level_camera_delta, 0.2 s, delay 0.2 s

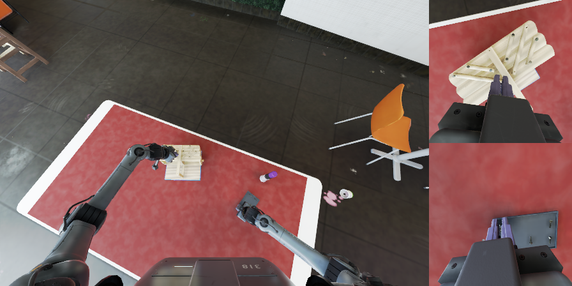R 161 1022 -57, -18 98 13, 59 0 81, 10. L -246 863 258, 22 95 24, 71 1 -71, 6. Base. Head 0 69. Camera 1050, 0 93 36, 100 0 0

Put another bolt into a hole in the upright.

R501504499500500500501 L500502499500500500494 B500500500 E501500
